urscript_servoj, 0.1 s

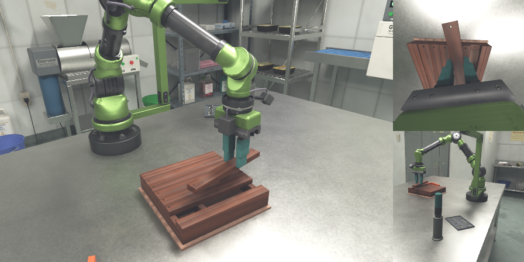R joints 9 36 32 91 -40 70 95, 448 113 100, 0 0 -100, 100 9 0, 26. Camera 847 -312 432, -72 56 -41, 62 78 -2
servoj([0.1538, 0.6244, 0.5596, 1.5897, -0.6994, 1.2181, 1.6525])
rq_move(183)

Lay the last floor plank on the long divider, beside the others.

servoj([0.1806, 0.6709, 0.4957, 1.5102, -0.6930, 1.2331, 1.6882])
rq_move(254)
